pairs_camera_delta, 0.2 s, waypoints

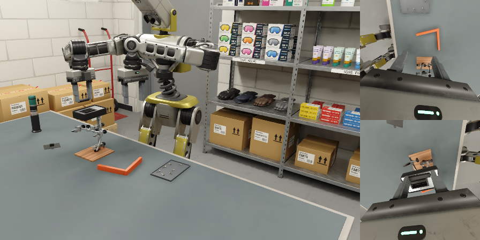R -409 -94 1309, 2 96 28, 59 -24 77, 54. L -179 -81 1200, -2 94 33, -72 22 -66, 62. Base. Camera 595, 2 -94 -33

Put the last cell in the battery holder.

R: position x=+26 y=+7 z=-31 rotation rx=+1.8 ry=-2.1 rz=+0.7 grip=-7 | L: position x=+0 y=+0 z=+0 rotation rx=-0.1 ry=-0.2 rz=+0.0
